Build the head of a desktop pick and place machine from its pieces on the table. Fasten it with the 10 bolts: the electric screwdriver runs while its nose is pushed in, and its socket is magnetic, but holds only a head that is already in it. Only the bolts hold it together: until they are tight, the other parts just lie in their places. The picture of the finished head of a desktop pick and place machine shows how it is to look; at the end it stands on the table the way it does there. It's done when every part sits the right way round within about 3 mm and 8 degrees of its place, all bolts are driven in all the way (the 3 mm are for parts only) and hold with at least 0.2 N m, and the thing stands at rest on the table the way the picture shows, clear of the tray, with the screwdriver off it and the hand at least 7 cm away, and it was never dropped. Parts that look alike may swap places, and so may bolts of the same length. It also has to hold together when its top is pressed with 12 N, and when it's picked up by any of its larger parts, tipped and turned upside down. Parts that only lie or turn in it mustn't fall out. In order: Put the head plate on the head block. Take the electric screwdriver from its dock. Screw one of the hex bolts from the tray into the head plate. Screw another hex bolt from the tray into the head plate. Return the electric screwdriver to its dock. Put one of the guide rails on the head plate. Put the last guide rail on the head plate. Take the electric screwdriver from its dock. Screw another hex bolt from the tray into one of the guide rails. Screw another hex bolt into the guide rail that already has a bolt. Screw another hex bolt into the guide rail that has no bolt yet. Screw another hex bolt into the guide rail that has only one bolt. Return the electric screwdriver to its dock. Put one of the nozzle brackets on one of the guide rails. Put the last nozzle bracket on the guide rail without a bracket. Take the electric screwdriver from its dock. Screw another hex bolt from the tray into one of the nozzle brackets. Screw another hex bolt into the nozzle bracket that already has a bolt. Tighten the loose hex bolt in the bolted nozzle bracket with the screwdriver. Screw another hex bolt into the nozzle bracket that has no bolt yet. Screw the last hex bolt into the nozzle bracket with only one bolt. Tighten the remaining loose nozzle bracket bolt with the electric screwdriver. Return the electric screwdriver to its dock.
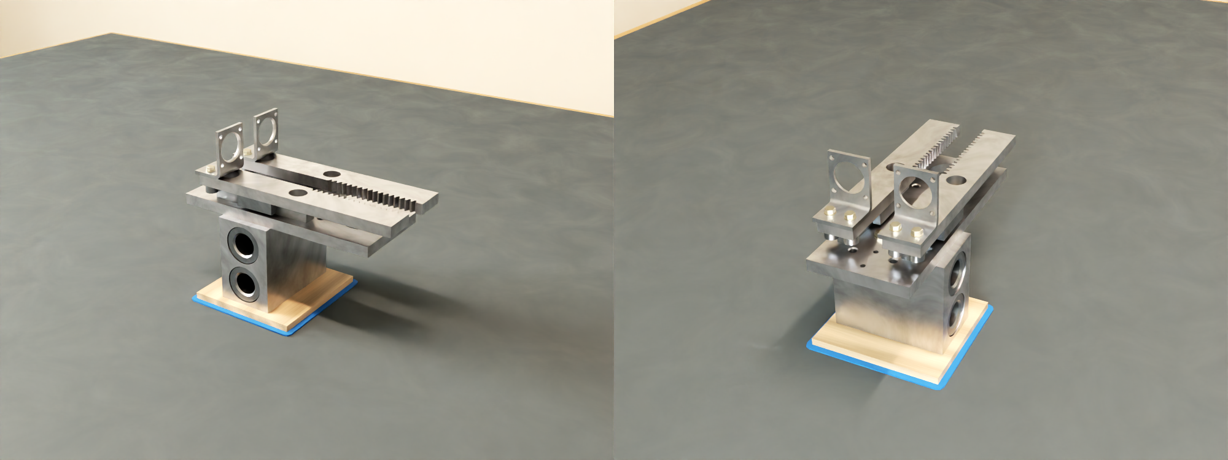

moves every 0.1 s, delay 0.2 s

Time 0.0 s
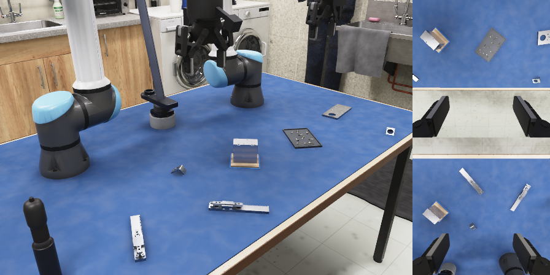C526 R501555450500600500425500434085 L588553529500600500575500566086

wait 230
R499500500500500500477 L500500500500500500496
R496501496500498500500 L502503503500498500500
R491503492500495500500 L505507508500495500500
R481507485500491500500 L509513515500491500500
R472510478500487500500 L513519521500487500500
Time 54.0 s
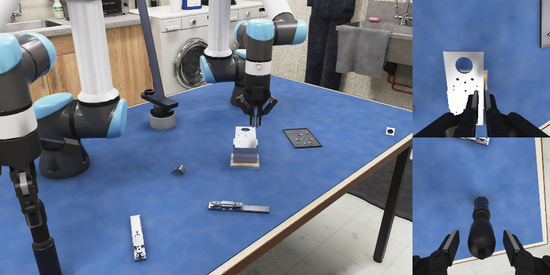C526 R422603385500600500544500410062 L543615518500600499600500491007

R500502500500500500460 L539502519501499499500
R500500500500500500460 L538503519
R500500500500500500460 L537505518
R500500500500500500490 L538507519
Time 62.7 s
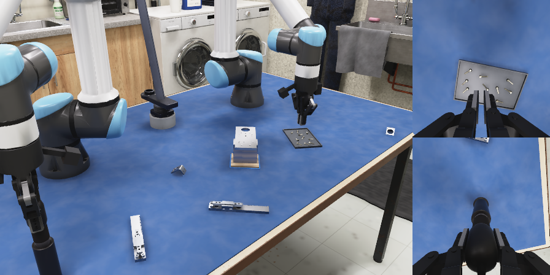C526 R422605385500600500544500410035 L583626542500600500463500593007

L499502501500482500500
L499502501500482500500
L499501500500483500500
L499501500500483500500
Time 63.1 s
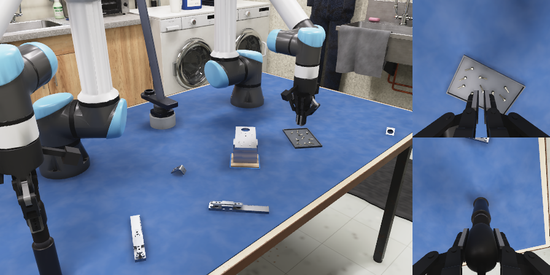C526 R422605385500600500544500410035 L582627542499600500440500580007

L500501501500483500500
L500501501500482500500
L499501501500482499500
L499502501500483499500
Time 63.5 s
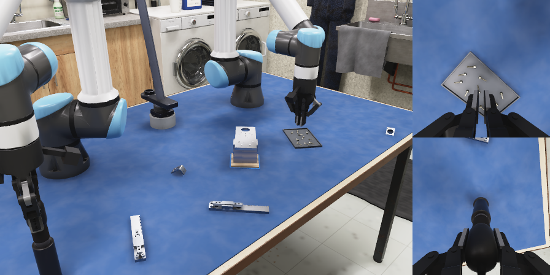C526 R422605385500600500544500410035 L582627542499600500420499561007

L499502501500482500500
L499502501500482500500
L499501501500483500500
L499501501500483500500
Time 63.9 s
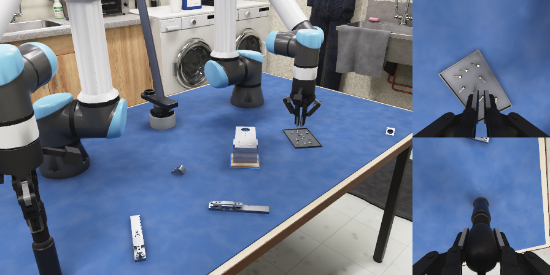C526 R422605385500600500544500410035 L582628543500600500407500537007

L499502501500482500500
L499502501500482500500
L499502501500482500500
L499501501500482500500
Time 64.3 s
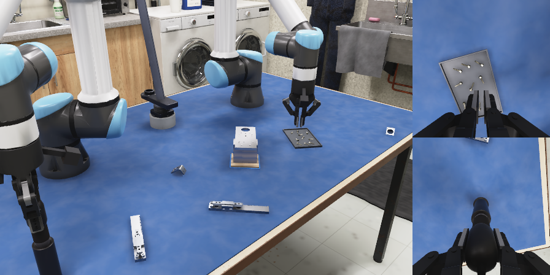C526 R422605385500600500544500410035 L581629543500600500401500510007

L499501501500483500500
L499502501500484500500
L499504501500486500500
L499507501500488500500
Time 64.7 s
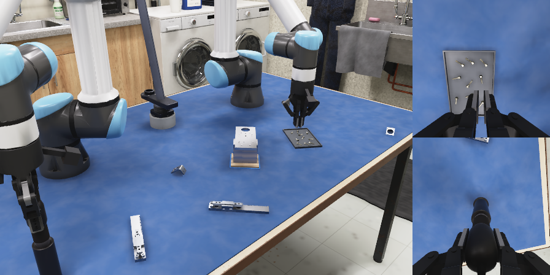C526 R422605385500600500544500410035 L581630544500600500401500484007

L500510500500492500500
L500512500
L500511500
L500508500
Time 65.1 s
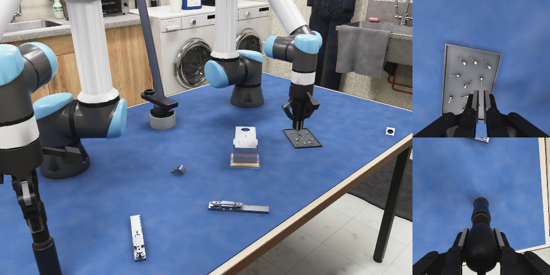C526 R422605385500600500544500410035 L581634544500600500404500472007

L500504500
hold
hold
L500500500
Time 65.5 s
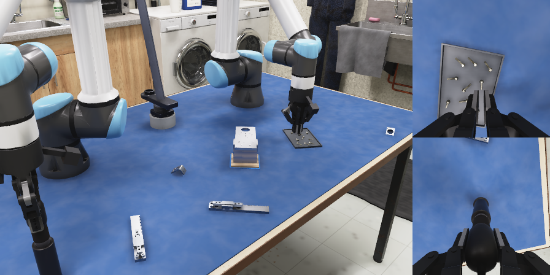C526 R422605385500600500544500410035 L581636544500600500404500472007

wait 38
L500502500
L500504500
L500508500500501501500
L500511500
L500511501500501500500
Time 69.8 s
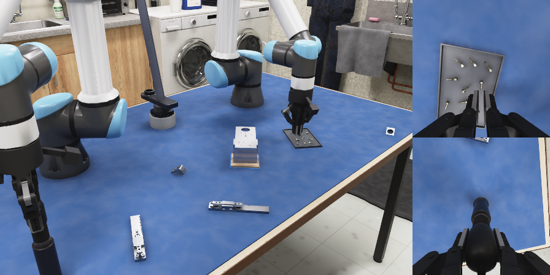C526 R422605385500600500544500410035 L581637544500600500404500472007

L500508500
L500506500
L500504500
L500502500
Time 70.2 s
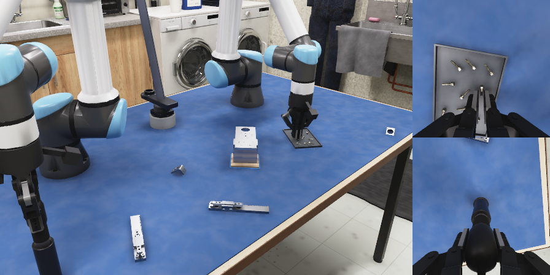C526 R422605385500600500544500410035 L581641544499600500404499473007

hold
hold
hold
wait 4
L499502500500500501495
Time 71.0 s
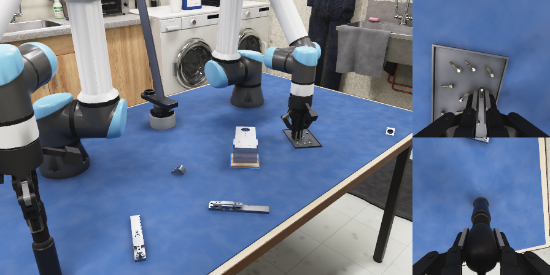C526 R422605385500600500544500410035 L581642544499600500404499473007

hold
hold
hold
hold
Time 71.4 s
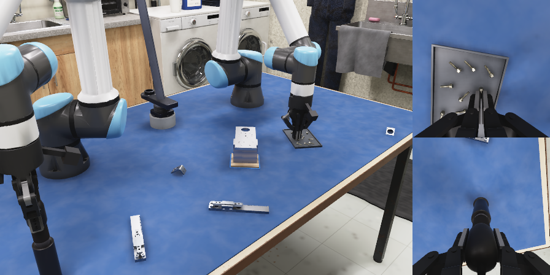C526 R422605385500600500544500410035 L581642544499600500404499473002

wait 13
R500499500 L500501501
R500495501 L500498501
R500488501 L500495500
R500476500 L500489499500501500500
R500465499 L499484499499502501500
R501459499 L500483498497504502500
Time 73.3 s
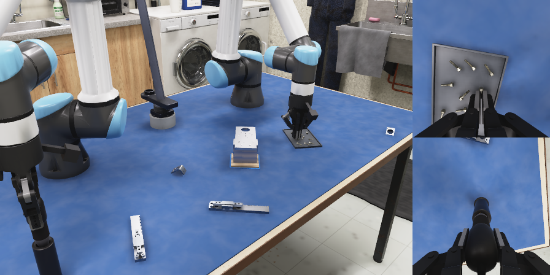C526 R422601386500600500544500410035 L581640544498600500404499474002

R500458500 L501484496495506504500
R500459500 L501487495493509507500
R500462500 L500490494491511508500
R503467502 L501490493489512508500
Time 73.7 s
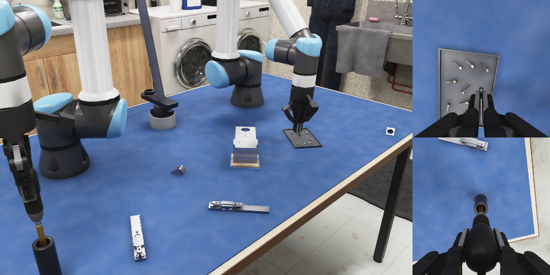C526 R422584386500600499544499410035 L581633543494600495402493481002

R507474505501499500500 L501491493489512509500
R515482513500497500500 L501491493490512509500
R523486522500495500500 L500490493490512509500
R531489529500493500500 L500489493489512509500
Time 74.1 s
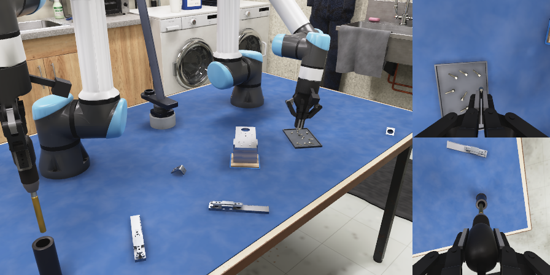C526 R424571387500600500545500411035 L581629540480596482402480501002

R535493532501493500500 L500490493489512509500
R538493533500493500500 L501490493490513509500
R538494533500493500500 L501490493490513509500
R538493534500492499500 L501491493490512509500
